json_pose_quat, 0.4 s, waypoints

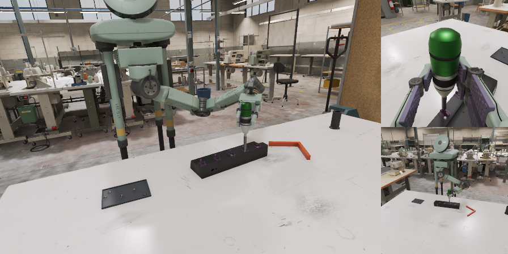R 660 260 178, 67 -67 -31, -71 -70 0, 37. Base. Camera 1264 -204 429, -87 36 -34, 40 92 -6
{"arm": {"position": [0.660, 0.260, 0.178], "rotation": [0.226, 0.749, -0.310, 0.540], "gripper": 0.037}, "base": [0.000, 0.000, 0.000]}

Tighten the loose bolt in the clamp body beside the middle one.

{"arm": {"position": [0.660, 0.260, 0.174], "rotation": [0.227, 0.751, -0.310, 0.537], "gripper": 0.020}}
